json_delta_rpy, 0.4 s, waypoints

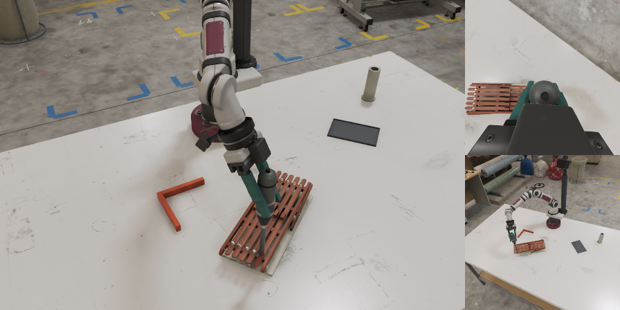R 543 -143 212, 40 25 -88, 54 -84 1, 35. Camera 1057 -483 827, -69 35 -63, 45 89 0

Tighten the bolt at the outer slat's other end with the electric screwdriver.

{"arm": {"position": {"x": 0.0, "y": 0.2, "z": -1.0}, "rotation": {"roll": 0.2, "pitch": 0.0, "yaw": -0.6}, "grip": 0.33}}
